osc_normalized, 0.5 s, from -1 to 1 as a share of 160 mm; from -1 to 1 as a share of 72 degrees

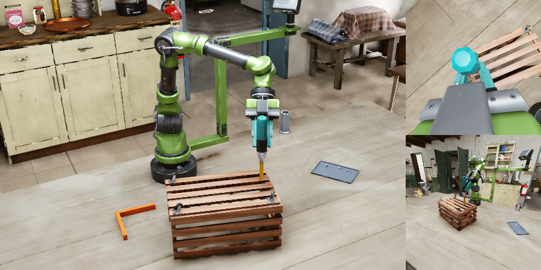R 427 113 296, 51 -32 -80, -53 -85 0, 29. Camera 1514 -548 981, -81 36 -46, 42 90 -4

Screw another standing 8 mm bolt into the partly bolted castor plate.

[0.014, -0.557, 0.050, 0.000, 0.006, 0.278, 1.00]
